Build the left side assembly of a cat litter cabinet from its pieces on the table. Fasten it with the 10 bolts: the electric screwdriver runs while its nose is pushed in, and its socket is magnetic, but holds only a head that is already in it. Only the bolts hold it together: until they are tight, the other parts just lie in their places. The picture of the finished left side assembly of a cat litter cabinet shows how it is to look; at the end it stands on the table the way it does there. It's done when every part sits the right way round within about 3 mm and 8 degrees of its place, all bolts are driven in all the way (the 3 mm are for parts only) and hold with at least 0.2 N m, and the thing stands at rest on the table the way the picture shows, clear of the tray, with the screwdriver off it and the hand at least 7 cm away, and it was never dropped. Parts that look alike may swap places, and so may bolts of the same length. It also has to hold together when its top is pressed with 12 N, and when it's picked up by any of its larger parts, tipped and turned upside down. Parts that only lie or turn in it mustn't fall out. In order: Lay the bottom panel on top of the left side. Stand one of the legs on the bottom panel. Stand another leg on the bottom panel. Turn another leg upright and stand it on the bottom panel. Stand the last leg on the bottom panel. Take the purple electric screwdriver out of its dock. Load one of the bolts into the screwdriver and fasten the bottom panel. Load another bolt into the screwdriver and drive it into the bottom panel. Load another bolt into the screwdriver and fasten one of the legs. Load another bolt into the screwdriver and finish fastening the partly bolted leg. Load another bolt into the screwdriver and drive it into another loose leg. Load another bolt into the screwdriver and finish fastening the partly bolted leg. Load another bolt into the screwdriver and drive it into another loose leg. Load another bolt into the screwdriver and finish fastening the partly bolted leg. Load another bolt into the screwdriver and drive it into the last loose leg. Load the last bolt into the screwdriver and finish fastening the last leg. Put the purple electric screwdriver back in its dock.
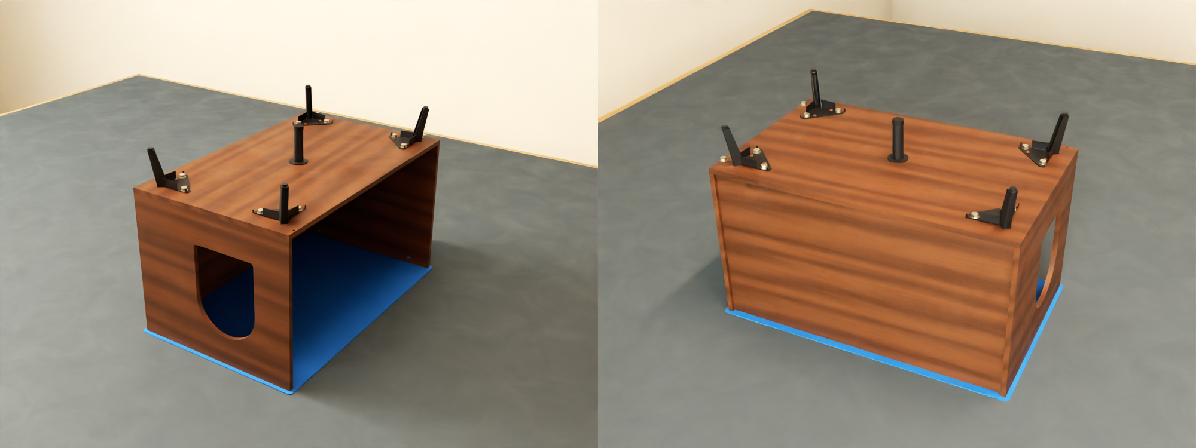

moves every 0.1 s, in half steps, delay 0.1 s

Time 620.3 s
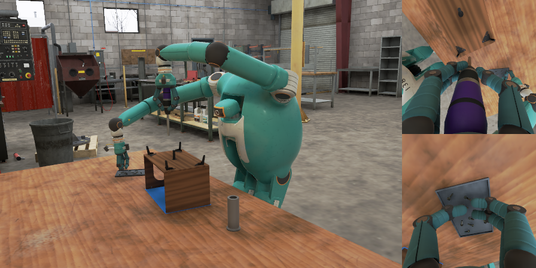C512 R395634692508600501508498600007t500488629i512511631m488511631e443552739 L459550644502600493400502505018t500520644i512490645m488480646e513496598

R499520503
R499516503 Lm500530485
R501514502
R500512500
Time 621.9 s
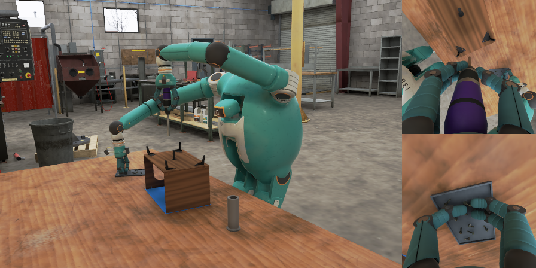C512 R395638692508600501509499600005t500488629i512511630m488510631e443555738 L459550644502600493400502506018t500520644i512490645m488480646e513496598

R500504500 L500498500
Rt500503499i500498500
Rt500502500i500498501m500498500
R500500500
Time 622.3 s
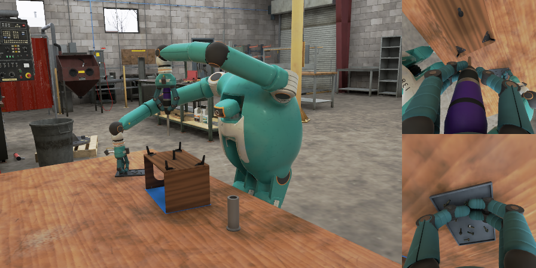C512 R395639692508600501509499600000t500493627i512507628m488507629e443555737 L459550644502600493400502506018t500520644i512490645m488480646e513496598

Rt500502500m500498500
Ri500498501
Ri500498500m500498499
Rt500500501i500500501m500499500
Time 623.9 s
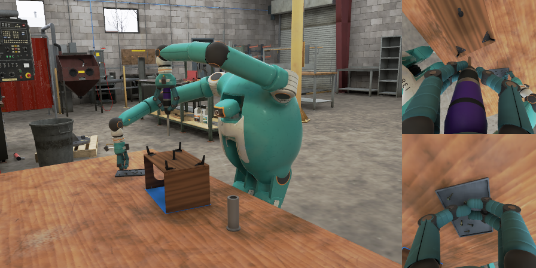C512 R395634692508600501508498600000t500494628i512505629m488505630e443552739 L459550644502600493400502505018t500520644i512490645m488480646e513496598

hold
hold
hold
hold
Li500511495
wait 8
Lm500532484
hold
hold
R500494500
R498478501
R501458502497498499500
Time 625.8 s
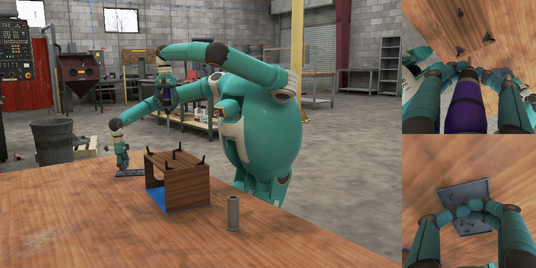C512 R395633692508600501508498600000t500494628i512505629m488505630e443552739 L459550644502600493400502505018t500520644i512490645m488480646e513496598

R511440498491494497500
R525432491478486493500 L499498503500498500500i500511496
R543434482459472488500 L495500508500490500500
R560442475445462488500 L492500513500478500500
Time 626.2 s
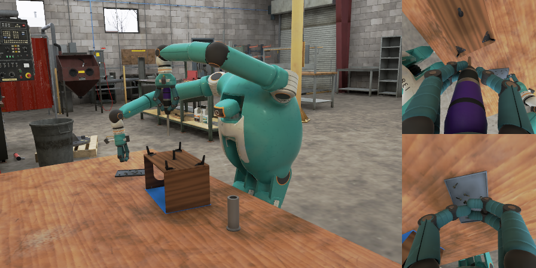C512 R397622691510599494503506600000t500494628i512505629m488505630e443546746 L459550644502600493400502505018t500520644i512490645m488480646e513496598

R570454471436458489500 L487500520501466502500m500532483
R573464469428458492500 L484498527501458502500
R575468468424462497500 L482498531501452502500
R575468468423464502500 L481498534501450502500
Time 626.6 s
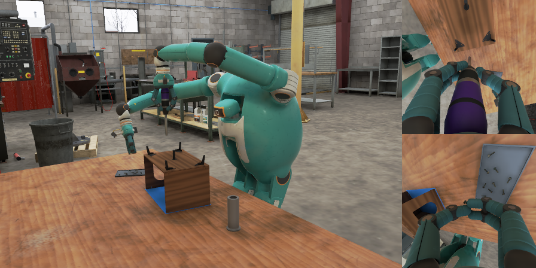C512 R412611684525587457477549584000t500495628i512505629m488505630e449547762 L457551648503600494402502482018t500520644i512490645m488480646e511496603

R576468467422468508500t500501500 L480498535503450501500
R576470467419472512500 L480498532502450499500
R575472468419478515500i500499500 L480498532500448500500
R575474468418484517500m500498499 L480496532500448500500
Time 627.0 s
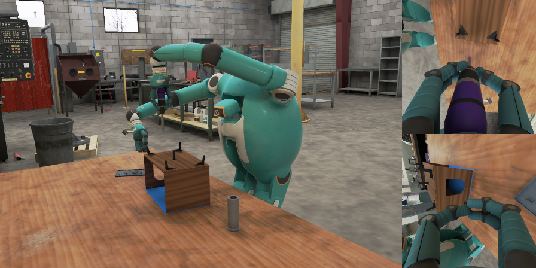C512 R428603676535554423458582538000t500495628i512505629m488505630e459557773 L452551655505600496415502447018t500520644i512490645m488480646e509496612

R570476469424490518500t500502499i500498499 L480496532500450500500
R560478471433496517500m500497499 L480496532500450500500
R544482476449500514500m500498499 L481496534500450500500
R529488486468502509500t500502499i500498499m500497499 L482502531499452498500
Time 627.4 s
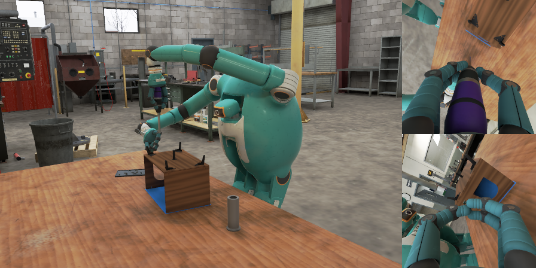C512 R443596669538512408445582487000t500495628i512504629m488504630e472576776 L448550662507600498441502419018t500520644i512490645m488480646e507498623

R513494494t500503499 L485512524499462498500
L489522517500474500500
R499500498499500498500i500498499 L493528507500486500500
Ri500497499 L497526502i500510496
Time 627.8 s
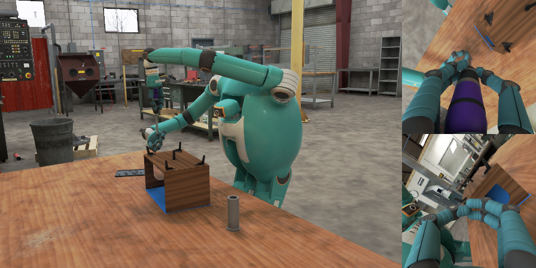C512 R447594668537500407441577476000t500496628i512504630m488504630e477582774 L445553667508600500467503406018t500520644i512490645m488480646e506502632

R502500499t500503498m500497498
L501502502
hold
Rm500497499
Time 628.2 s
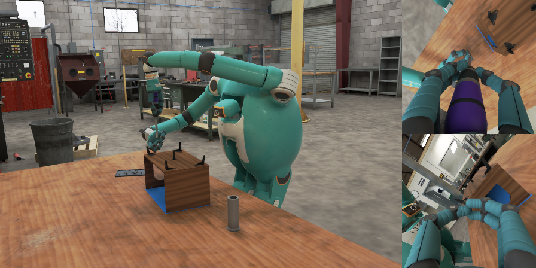C512 R447594667537499407442577476000t500496628i512504630m488504630e477583774 L444556668508600500469503405018t500520644i512490645m488480646e505504632

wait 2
Rt500503499
hold
Ri500498499
Rt500502499
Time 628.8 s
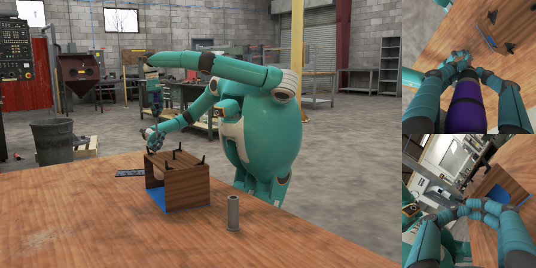C512 R447595667537499407442578476000t500496628i512504630m488504630e477583774 L445556668508600500469503405018t500520644i512490645m488480646e505504632

hold
hold
hold
hold
hold
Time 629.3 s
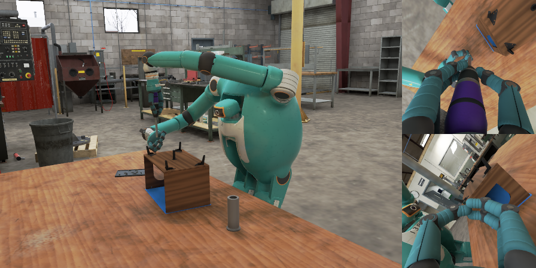C512 R447595667537499407442578476000t500496629i512504630m488504630e477583774 L444556668508600500469503405018t500520644i512490645m488480646e505504632

hold
hold
Lm500532482
hold
hold
hold
hold
hold
hold
hold
hold
hold
hold
hold
hold
hold
hold
hold
hold
hold
hold
hold
hold
hold
hold
hold
Lm500533482
hold
hold
hold
hold
hold
Li500509496
hold
hold
hold
hold
hold
hold
hold
hold
hold
hold
hold
hold
hold
hold
hold
hold
hold
hold
hold
hold
hold
hold
hold
hold
hold
hold
hold
hold
hold
hold
hold
Li500509497
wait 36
Lm500533481
hold
hold
hold
hold
hold
hold
hold
hold
hold
hold
hold
hold
hold
L504502499
L509506499
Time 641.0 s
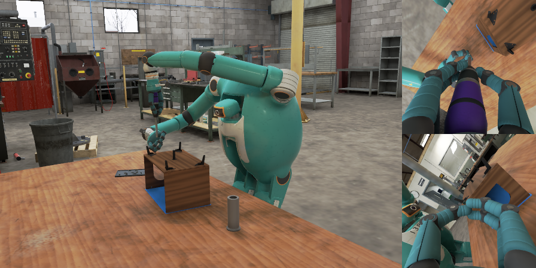C512 R447595667537499407442578476000t500496629i512504630m488504630e477583774 L445557668508600500469503405018t500520644i512490646m488480646e505504632

L509508496
L508506497
L506504498
L503502501
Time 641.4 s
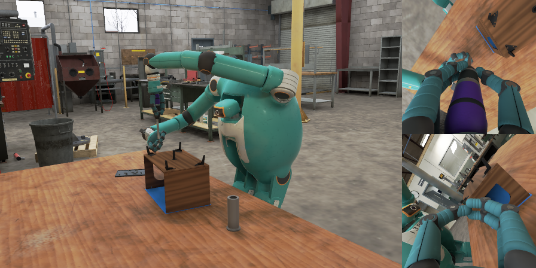C512 R447595667537499407442578476000t500496629i512504630m488504630e477583774 L446558667508600500469502405018t500520644i512490646m488480646e505503628

R500498500
L500500500
hold
hold
hold
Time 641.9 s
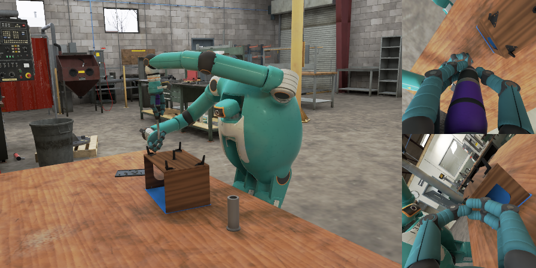C512 R447594667537499407442578476000t500496629i512504630m488504630e477583774 L447559667508600500469503405018t500520644i512490646m488480646e505503628

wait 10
L500500500
L502502499
L503504501
L500502500500504500500
L500500500500524500500
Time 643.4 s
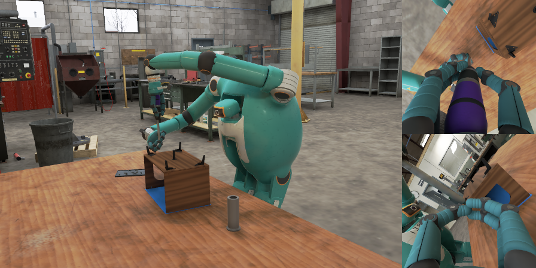C512 R447594667537499407442578476000t500496629i512504630m488504630e477583774 L447560667508600500469502405018t500520644i512490646m488480646e505503627

L499500498500544500500
L499500498500554500500
R500500500 L500498500500556500500
L498498501500554500500
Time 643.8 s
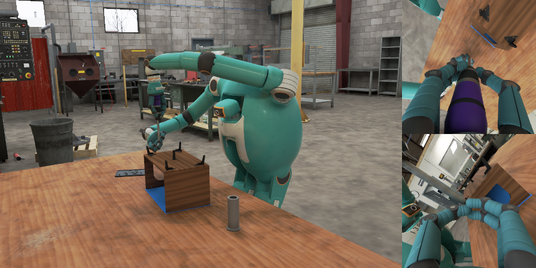C512 R447594667537499407442578476000t500496629i512504630m488504630e477583774 L447560667508600498444502417018t500520644i512490646m488480646e505504628

L497498499500554500500
L499498498500556500500
L499498498500556500500
L499498498502554499500
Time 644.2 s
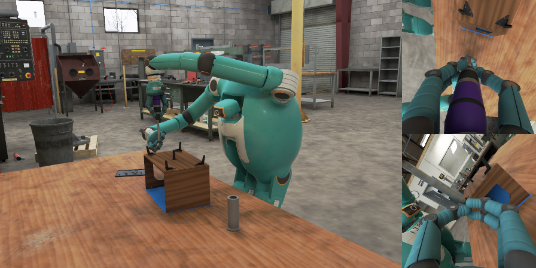C512 R447594667537499407442578476000t500496629i512504630m488504630e477583774 L446560667506600494416502446018t500520644i512490646m488480646e505505629

L500498500502554499500
L498498501500554500500
L497498502500554500500
L497500502500554500500i500509496
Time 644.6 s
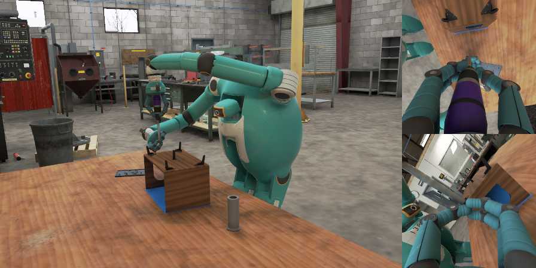C512 R447594667537499407442578476000t500496629i512504630m488504630e477583774 L446560666504600493401503484018t500520644i512490646m488480646e505505628

L498500501500554500500
L500498500502554499500
L500498500502554499500t500471486
L500498500502554499500
